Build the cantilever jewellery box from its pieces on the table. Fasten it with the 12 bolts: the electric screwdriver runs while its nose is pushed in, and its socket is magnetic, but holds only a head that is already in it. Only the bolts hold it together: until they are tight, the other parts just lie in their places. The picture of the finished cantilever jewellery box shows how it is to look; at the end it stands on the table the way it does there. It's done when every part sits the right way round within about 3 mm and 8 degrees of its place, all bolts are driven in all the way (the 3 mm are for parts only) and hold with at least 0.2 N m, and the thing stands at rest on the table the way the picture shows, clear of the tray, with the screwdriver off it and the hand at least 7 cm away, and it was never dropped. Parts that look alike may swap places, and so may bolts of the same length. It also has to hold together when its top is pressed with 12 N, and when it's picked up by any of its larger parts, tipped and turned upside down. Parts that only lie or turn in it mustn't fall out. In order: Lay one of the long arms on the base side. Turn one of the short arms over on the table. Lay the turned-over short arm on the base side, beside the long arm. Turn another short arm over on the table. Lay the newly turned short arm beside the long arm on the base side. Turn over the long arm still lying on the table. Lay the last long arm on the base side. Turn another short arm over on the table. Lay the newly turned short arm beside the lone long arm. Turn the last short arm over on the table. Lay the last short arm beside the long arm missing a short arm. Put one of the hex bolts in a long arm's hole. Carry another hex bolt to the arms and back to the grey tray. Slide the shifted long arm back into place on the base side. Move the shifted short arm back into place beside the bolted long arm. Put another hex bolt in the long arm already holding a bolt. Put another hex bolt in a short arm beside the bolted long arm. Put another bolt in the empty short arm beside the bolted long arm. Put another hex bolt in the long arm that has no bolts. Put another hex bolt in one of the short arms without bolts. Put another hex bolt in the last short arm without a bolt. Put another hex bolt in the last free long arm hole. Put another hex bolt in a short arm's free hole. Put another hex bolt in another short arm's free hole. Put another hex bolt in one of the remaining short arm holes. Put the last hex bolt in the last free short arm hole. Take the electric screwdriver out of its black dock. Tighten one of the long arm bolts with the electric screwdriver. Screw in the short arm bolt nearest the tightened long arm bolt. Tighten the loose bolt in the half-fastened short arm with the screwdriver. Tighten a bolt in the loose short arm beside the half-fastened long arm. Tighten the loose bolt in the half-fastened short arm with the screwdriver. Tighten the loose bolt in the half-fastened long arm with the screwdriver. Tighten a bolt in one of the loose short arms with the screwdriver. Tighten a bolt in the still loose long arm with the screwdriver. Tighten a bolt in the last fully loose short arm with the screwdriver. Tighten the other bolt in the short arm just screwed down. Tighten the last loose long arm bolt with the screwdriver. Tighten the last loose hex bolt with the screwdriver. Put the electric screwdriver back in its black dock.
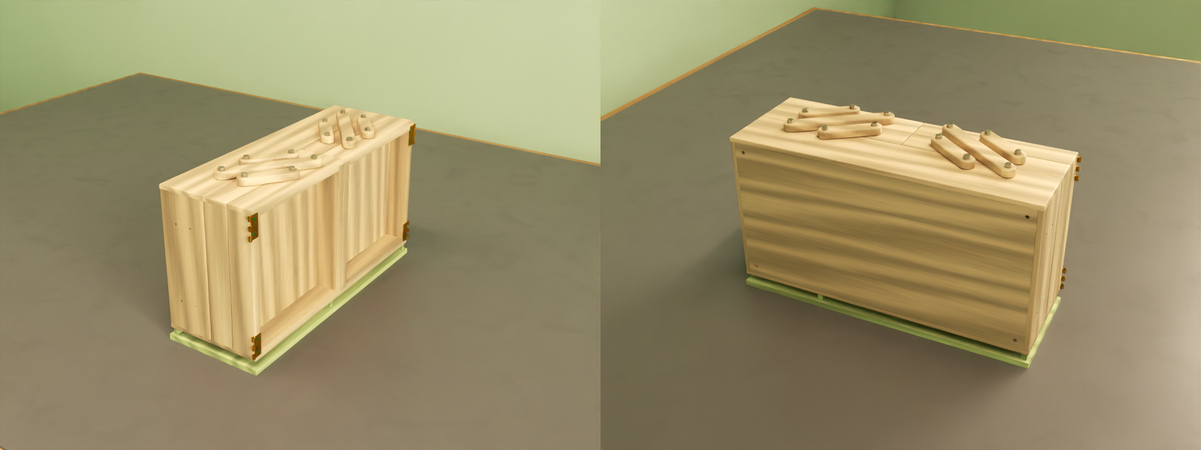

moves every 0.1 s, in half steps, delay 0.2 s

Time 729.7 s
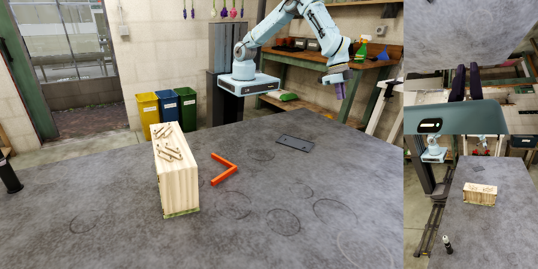C529 R642576453516590460589504545010e615488541

B500512499
B500506500
hold
hold
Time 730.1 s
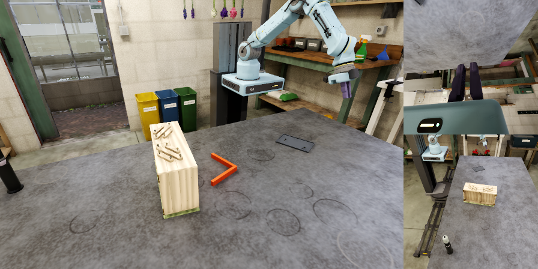C529 R647576455516590460589504545010e620488543

hold
hold
hold
hold
hold
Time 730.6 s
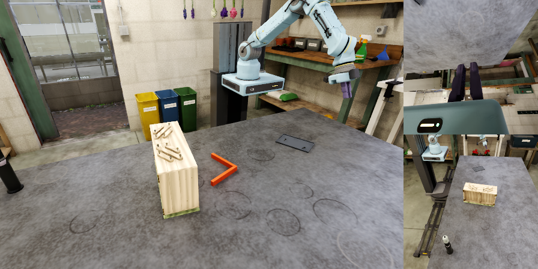C529 R647576455516590460589504545010e620488543

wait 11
R497506501504496502500
R493514501511490505500
R484530501520480513500
R479546502529468517500
R471558503536460525500
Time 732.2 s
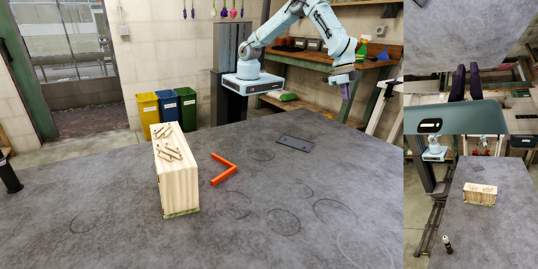C529 R644580456514595472583504555010e619491540

R465562502538456531500
R465562502537454537500
R462562500534454540500
R460562500530454542500
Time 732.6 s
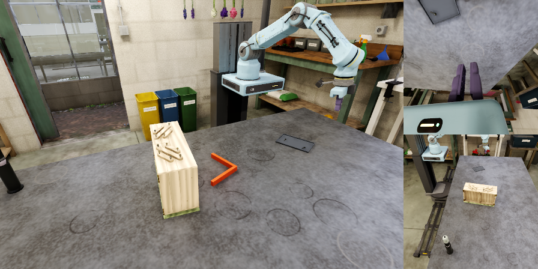C529 R637594456494600501559503581010e619508529

R456562498526454545500
R457560496520454549500
R462558496516454551500
R463558492512454551500
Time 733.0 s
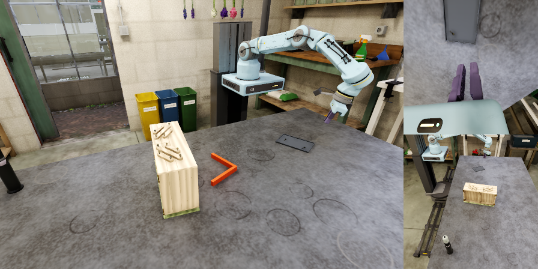C529 R628607455458590509526502596010e624531523

R461558489508452551500
R461552489504454549500
R469548491500458545500
R477540493497466537500
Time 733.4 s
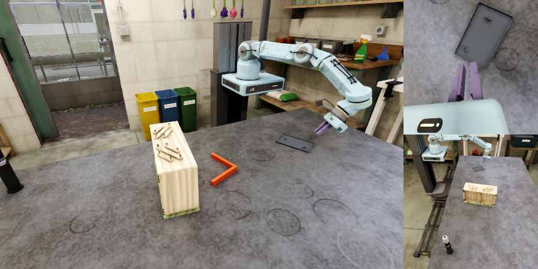C529 R620617453430571497496501600010e631549525

R485530494496478525500
R491522495497488514500
R496516498
R499512502
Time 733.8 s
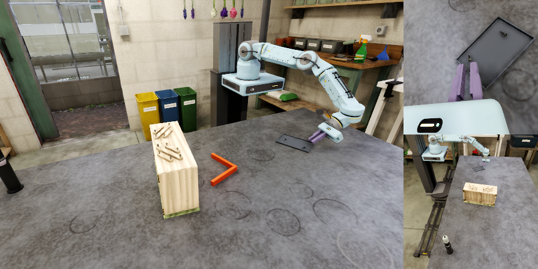C529 R617624452419556482478500598010e636556529

hold
hold
hold
hold
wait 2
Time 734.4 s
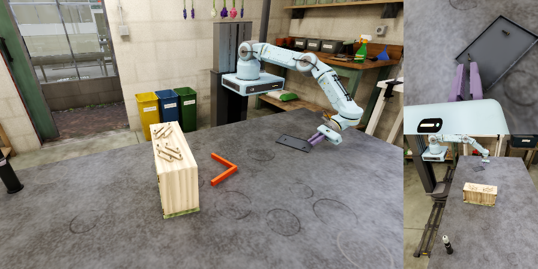C529 R617626452419555482478500597010e636558529

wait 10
R492504498500502500500
R482510495500506500500
R476514494500508500500
R476514494500506500500
R481510497500504500500
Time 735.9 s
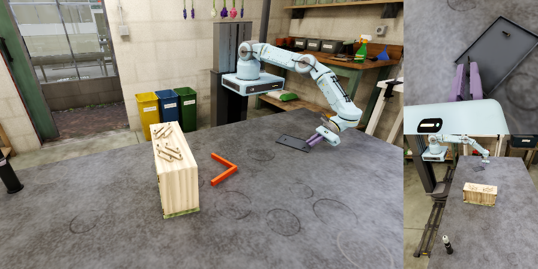C529 R614628451418555485481500598010e633560527

R492508498
R498506499
hold
R498502499
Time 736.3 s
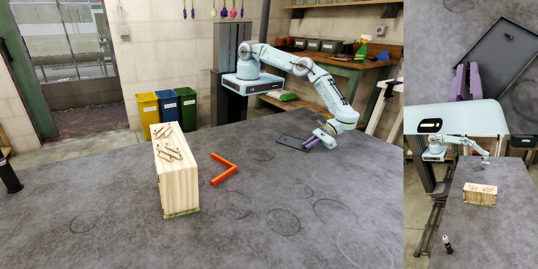C529 R611629451418555486483500599010e631563526

R500502500500500500490
hold
hold
hold
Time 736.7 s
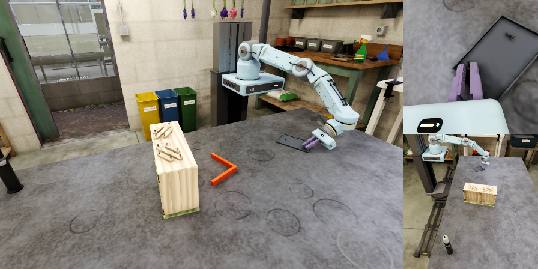C529 R611630451418555486483500599006e631563526

hold
hold
hold
hold
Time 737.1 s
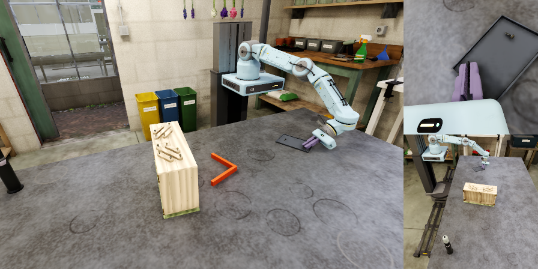C529 R611630451418555486483500599005e631563526

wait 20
R500496500
R500484500
R500468500
R502450501
R503442499
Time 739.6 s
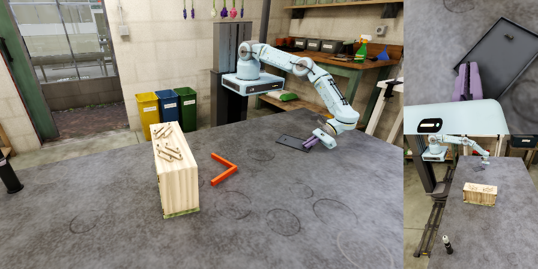C529 R611626451418555486483500599005e632559527

R503452499
R500468500
R497482501
R498490499
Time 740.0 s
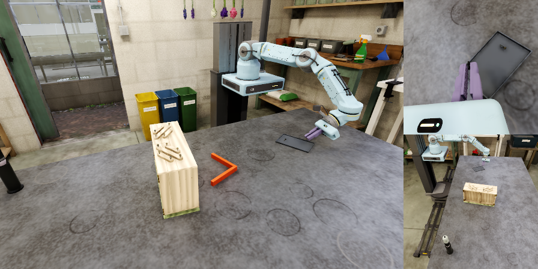C529 R611617451418556486483500599005e634550527

R500496500
hold
hold
hold
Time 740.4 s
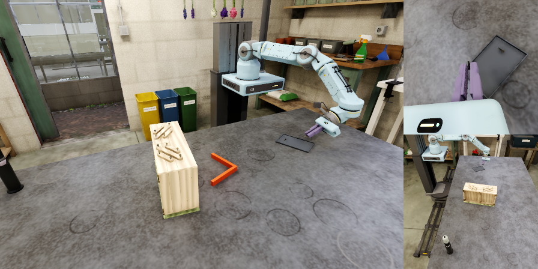C529 R611615451418555486483500599005e634548528

hold
B500495500
B500487500
B500478500
B500469500
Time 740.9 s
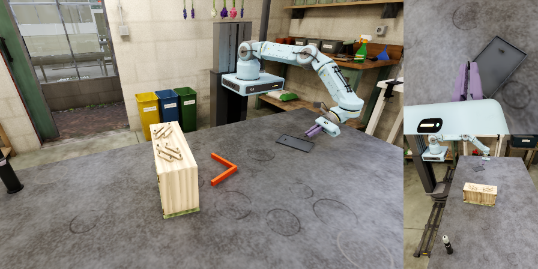C529 R609615450418555486483500599005e632548527

R498500499 B500461500
B500453500
B500448500
B500442501
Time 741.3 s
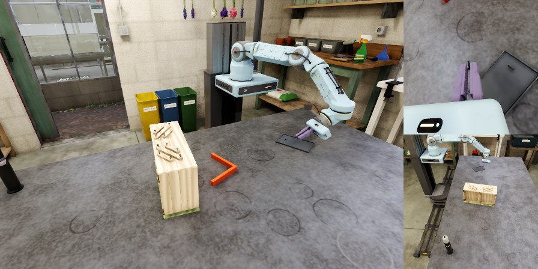C529 R591615443418555486483500599005e617548520

B500438500
B501434500
B501433500
B500433501
